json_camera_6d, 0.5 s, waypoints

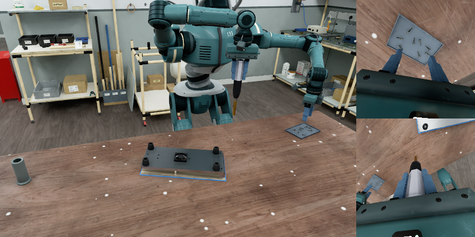R 233 -163 1014, -1 89 46, -100 -4 5, 29. L 619 -12 1263, -1 88 47, 65 -35 68, 60. Base. Camera 656, 1 -88 -47
{"right": {"position": [0.233, -0.163, 1.014], "rotation": [-0.062, 0.460, -0.886, -0.998, -0.037, 0.051], "gripper": 0.029}, "left": {"position": [0.619, -0.012, 1.263], "rotation": [-0.760, -0.308, 0.572, 0.649, -0.349, 0.676], "gripper": 0.060}, "base": [0.000, 0.000, 0.000]}

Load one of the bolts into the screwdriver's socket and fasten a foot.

{"right": {"position": [0.233, -0.164, 1.013], "rotation": [-0.062, 0.460, -0.886, -0.998, -0.037, 0.051], "gripper": 0.000}, "left": {"position": [0.625, -0.001, 1.268], "rotation": [-0.996, 0.031, -0.078, -0.083, -0.467, 0.880], "gripper": 0.009}, "base": [0.000, 0.000, 0.000]}
